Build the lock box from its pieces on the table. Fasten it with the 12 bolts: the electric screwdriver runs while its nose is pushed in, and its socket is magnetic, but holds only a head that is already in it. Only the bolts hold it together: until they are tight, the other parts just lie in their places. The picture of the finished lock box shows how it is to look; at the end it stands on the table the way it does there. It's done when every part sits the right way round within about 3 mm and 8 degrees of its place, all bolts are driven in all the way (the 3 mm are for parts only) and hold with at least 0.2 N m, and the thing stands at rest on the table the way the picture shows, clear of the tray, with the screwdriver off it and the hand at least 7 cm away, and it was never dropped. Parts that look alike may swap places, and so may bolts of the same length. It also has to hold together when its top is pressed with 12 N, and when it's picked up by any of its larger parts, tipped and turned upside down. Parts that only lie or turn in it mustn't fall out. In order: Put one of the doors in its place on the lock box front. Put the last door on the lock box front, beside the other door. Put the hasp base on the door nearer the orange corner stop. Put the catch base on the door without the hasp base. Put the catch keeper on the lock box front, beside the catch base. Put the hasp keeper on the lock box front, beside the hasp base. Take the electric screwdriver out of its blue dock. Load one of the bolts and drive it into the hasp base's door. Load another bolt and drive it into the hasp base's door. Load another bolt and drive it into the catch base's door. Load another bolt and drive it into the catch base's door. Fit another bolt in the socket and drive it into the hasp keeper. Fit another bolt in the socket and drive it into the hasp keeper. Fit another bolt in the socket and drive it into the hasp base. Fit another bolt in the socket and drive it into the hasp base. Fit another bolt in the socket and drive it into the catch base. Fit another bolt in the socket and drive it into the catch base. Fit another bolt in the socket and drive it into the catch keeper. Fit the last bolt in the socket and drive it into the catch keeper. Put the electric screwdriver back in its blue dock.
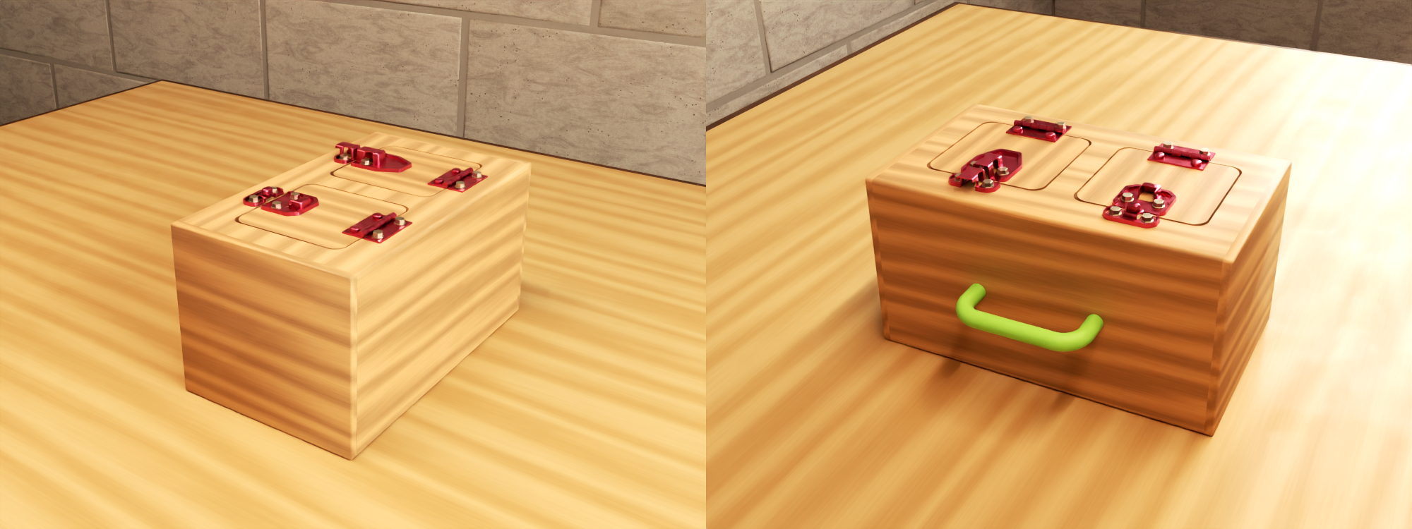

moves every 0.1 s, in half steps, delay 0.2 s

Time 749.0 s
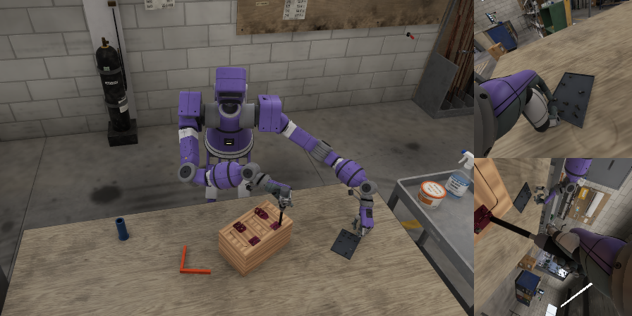C540 R560772490528533410595506532000t565596578i521530572m506527561r489525558e458777545 L652839518474596495482500598007t517469606i518438607m507457574r490460566e615781599

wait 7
R500502500
R500504500
R500508500
R500508500500500500500
R500508500
R500508500
R500508500
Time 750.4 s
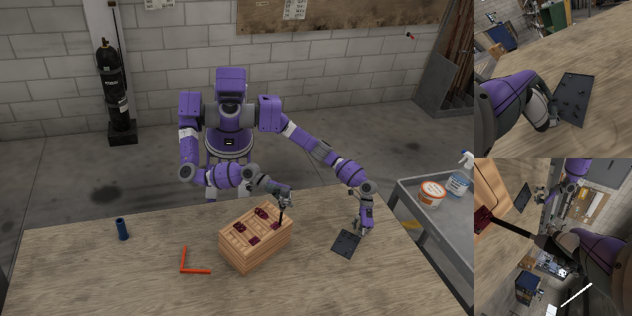C540 R560772490528532410595506532000t565596578i521530572m505527561r489525558e458777545 L652839518474596495482500598007t517469606i518438607m507457574r490460566e615781599

R500508500
R500510500498500501500
hold
hold
